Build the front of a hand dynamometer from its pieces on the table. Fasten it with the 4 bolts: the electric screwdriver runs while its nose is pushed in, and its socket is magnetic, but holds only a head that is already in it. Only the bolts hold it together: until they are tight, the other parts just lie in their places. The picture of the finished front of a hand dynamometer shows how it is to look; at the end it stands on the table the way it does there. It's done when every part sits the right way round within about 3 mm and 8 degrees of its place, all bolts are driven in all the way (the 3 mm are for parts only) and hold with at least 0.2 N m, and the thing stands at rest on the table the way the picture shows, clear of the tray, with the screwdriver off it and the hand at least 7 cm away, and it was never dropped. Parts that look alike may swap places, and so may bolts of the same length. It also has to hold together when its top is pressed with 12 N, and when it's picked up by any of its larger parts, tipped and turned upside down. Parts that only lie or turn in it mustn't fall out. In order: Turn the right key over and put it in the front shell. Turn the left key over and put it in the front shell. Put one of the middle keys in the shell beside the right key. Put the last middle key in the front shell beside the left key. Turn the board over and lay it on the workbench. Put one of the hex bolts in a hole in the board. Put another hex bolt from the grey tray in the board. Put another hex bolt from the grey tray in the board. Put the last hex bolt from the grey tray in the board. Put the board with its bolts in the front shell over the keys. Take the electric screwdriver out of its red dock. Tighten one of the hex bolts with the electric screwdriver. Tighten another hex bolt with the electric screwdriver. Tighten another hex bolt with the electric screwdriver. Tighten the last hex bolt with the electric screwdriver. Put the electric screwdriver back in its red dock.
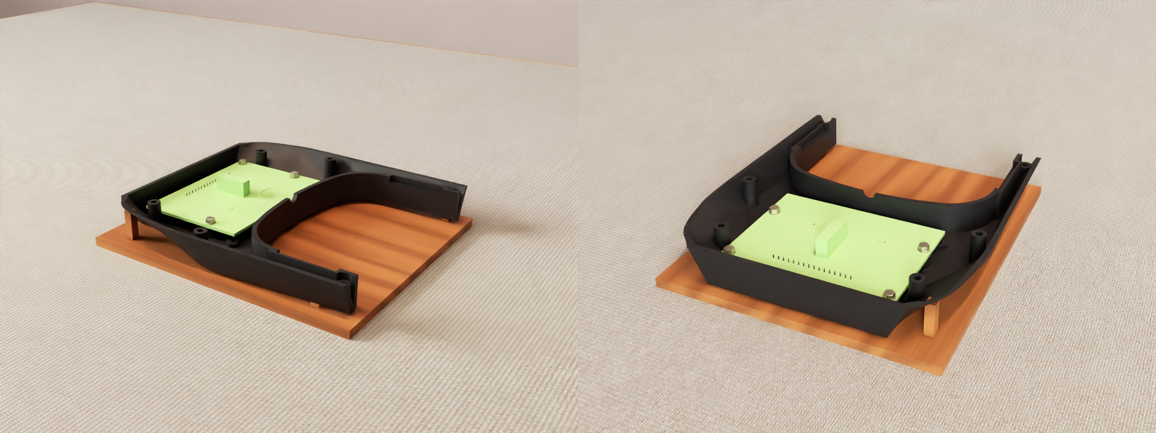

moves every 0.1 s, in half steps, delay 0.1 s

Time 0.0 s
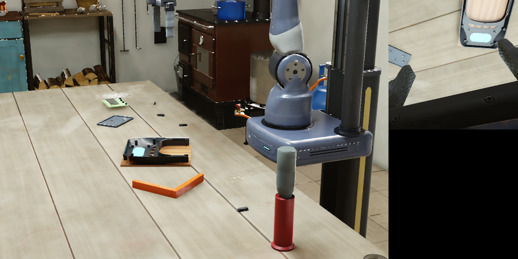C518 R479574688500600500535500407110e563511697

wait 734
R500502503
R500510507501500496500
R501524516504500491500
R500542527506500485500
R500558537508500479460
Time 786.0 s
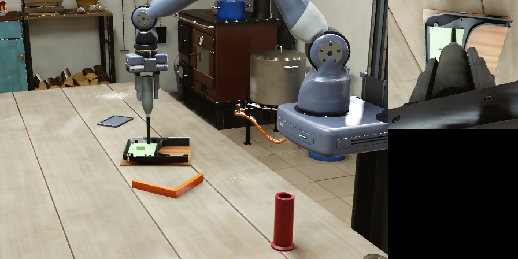C518 R468618673500600500593500536037e536510669

R502506501
hold
hold
R502506501
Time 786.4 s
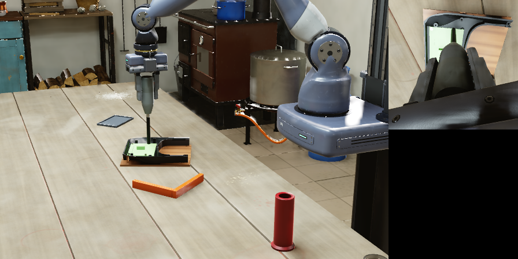C518 R468618673500600500593500536037e536510669

hold
hold
hold
hold
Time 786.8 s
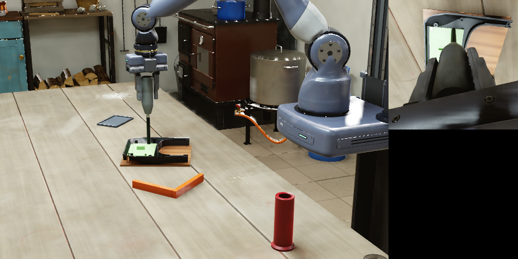C518 R468618673500600500593500536037e536510669

R504506501
hold
R502506501
hold
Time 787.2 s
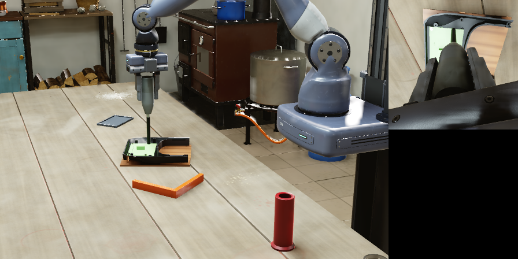C518 R468618673499600500593501536037e536510669

hold
hold
hold
hold
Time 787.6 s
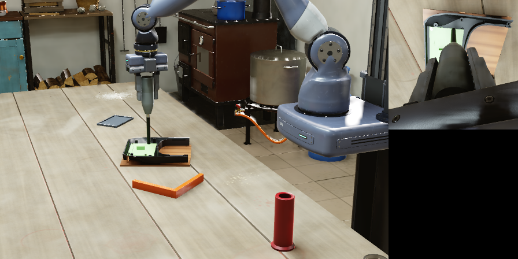C518 R468618673500600500593500536037e536510669

hold
hold
hold
hold
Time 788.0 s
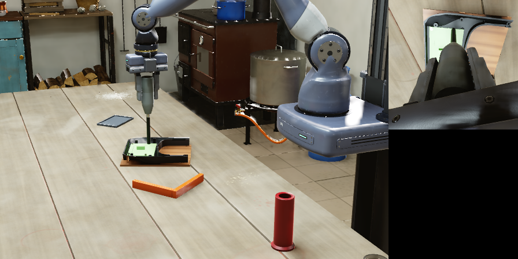C518 R468618673500600500593500536037e536510669

hold
hold
hold
hold
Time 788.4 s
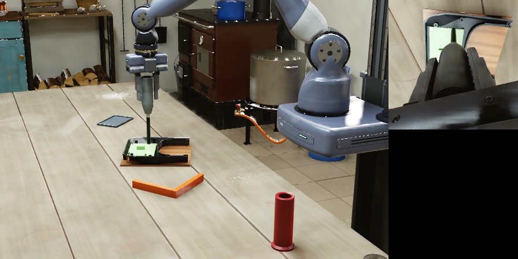C518 R468618673500600500593500536037e536510669

R502504501
R503502500
R503498500
R502496501500500500500
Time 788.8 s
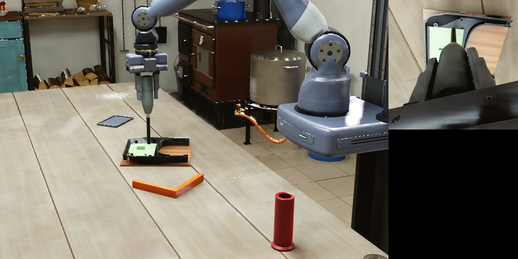C518 R468618673499600500593500536037e537510669

R498496506494500498500
R495496511489500495500
R491496519486500492500
R488498523483500490500
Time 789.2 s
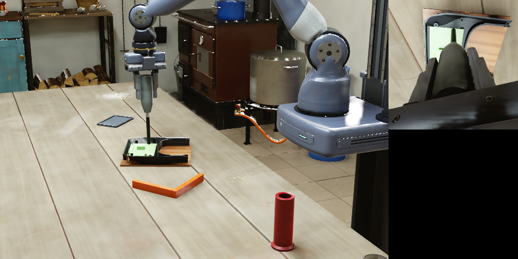C518 R466618676505599491593499536037e534512672

R487500525480502490500
R487502525480502490500
R488502526480500490500
R488504526480500490500
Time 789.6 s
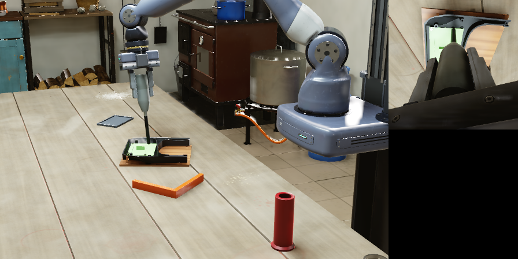C518 R463619682513596475593496536037e528519679

R490506527481500489500
R491504523483500490500
R493502517488500493500
R496498509492500497500
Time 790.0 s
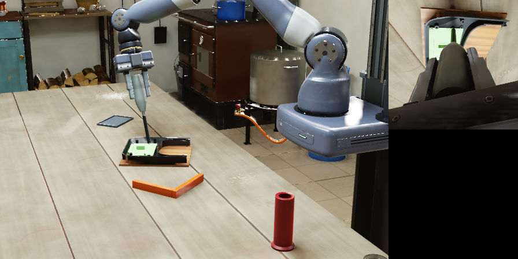C518 R461620686520592465593494537037e522528685

R499494504
R500490500498500499500
R500484497
R494478491
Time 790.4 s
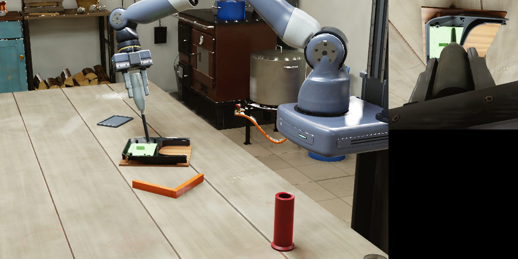C518 R460618686520591463593494537037e522529686

R487472478
R478470462502500501500
R470470443503500502500
R464474431505500504500
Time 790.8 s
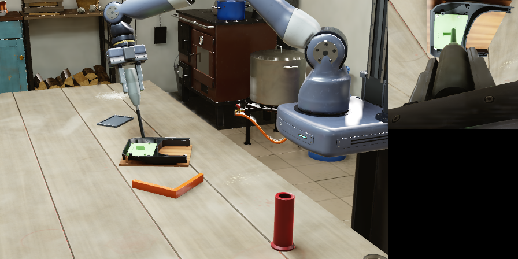C518 R454612676520592465593494537037e521529681

R464484431
R471490442502502501500
R481494459502502501500
R491494476
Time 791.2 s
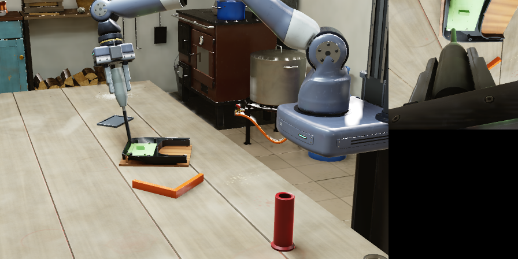C518 R448611665518593467593494536037e518531675

hold
hold
hold
hold
hold
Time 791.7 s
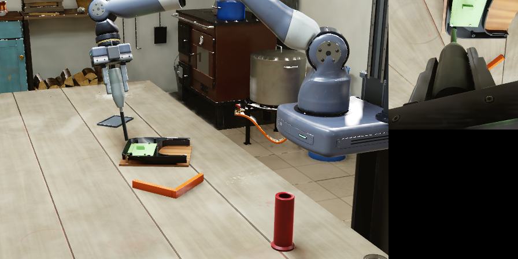C518 R448611664518593467593494536037e517531674

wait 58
R501500498
R501502498
R501510498
R501516498
R502520497
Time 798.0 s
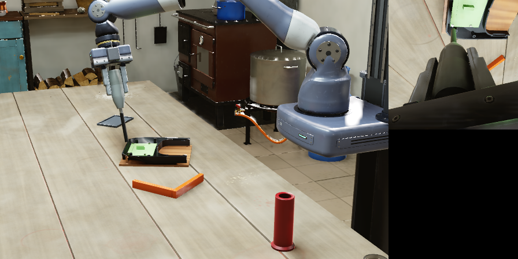C518 R448614664518593467593494536037e517533674

R504520495
R504516495
R502510497
R502506497
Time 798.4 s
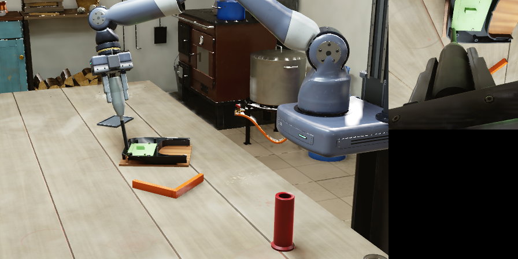C518 R448618663518593467593494536037e516534674

R503504500
R503502500
hold
R501498498
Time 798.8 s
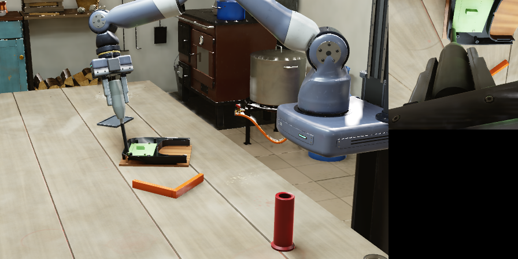C518 R448619663518592467593495536037e516534674

R504498498
R505498496502500501500
R504498495
R503498492503500502500
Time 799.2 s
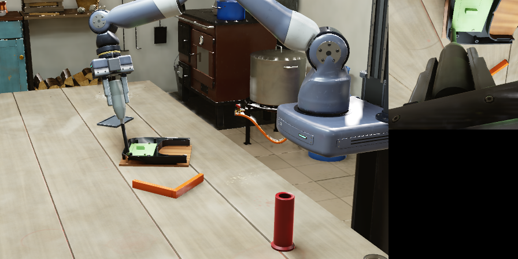C518 R448619662518593467593494536037e516534673

R505496489506500505500
R509494484510500507500
R513492482515500511500
R514492481517500510500
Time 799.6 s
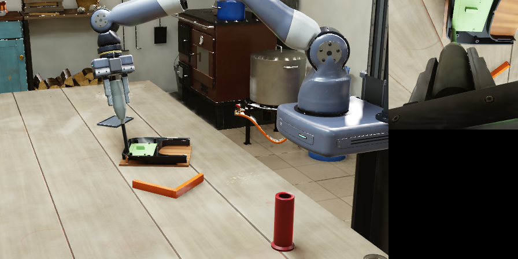C518 R449618660515595473593495536037e519528669

R515492479517500510500
R514494478517500510500
R514494478519500511500
R513496479517500510500
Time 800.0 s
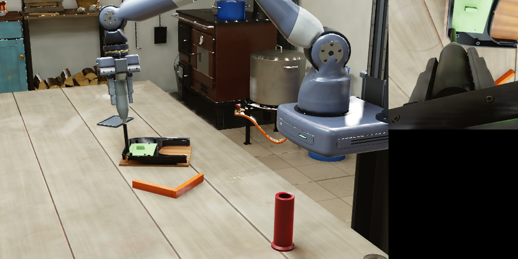C518 R453617654506599489594498535037e525521663

R513498479517500510500
R511500485514500508500
R507500490508500506500
R504500495505500504500
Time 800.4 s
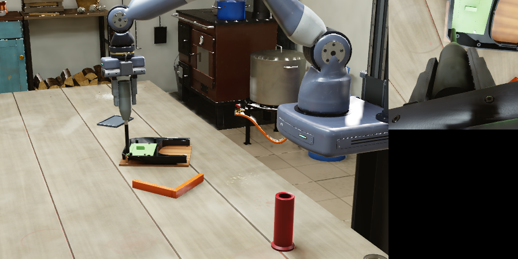C518 R454616651500600498594500535037e528517659

hold
hold
hold
hold
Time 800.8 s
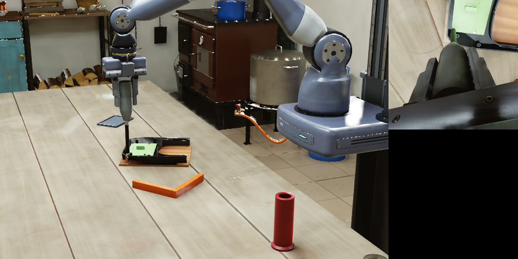C518 R455616650500600500594500535037e529517658

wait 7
R502500501
R502498501
R502494501
R501490506498500499500
R498482513492500497500
R491476523486500492500
R483476537477500488500
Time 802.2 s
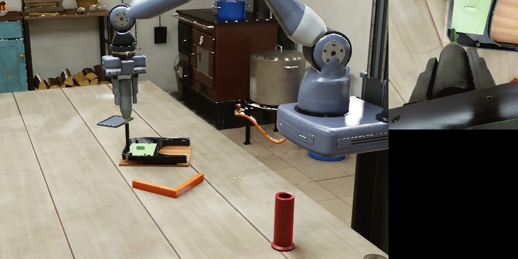C518 R454614652502600496594500535037e528518661

R477480545472500484500
R475486548469500482500
R477492542470500483500
R482496531478500489500
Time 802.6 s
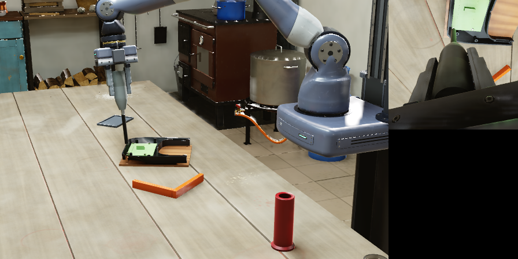C518 R448611662515595473593495536037e519528671

R490498517488500493500
R498498506
R502498501498500499500
hold
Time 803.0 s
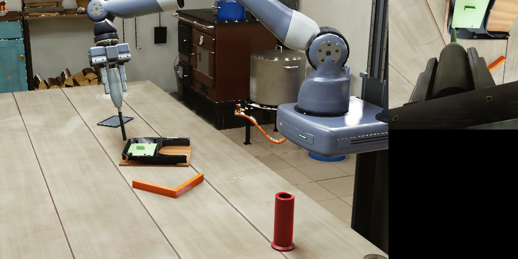C518 R447611665518593468593495536037e517533674

R502498501
hold
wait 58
R503498500
R504502498
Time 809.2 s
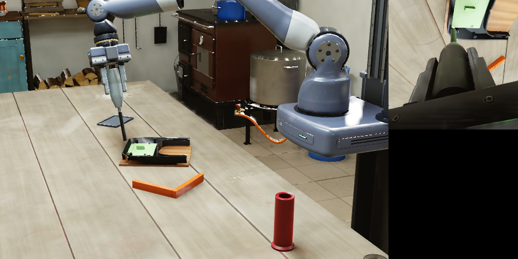C518 R447612665518593467593494536037e517533674

R504508495
R505516494
R504518491
R504518491
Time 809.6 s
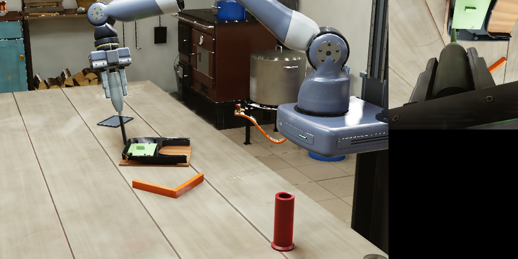C518 R447615663518593467593494536037e516533674

R503514492
R504510495
R504506498
R504502498
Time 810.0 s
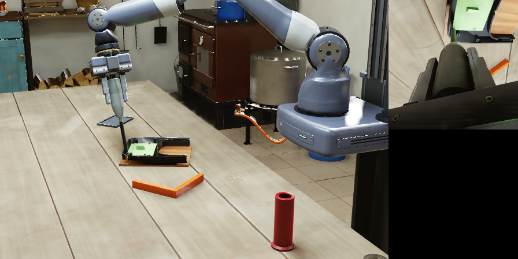C518 R447618662518593467593495536037e516534673

R504500498
R504500498
R504498498
R504498498
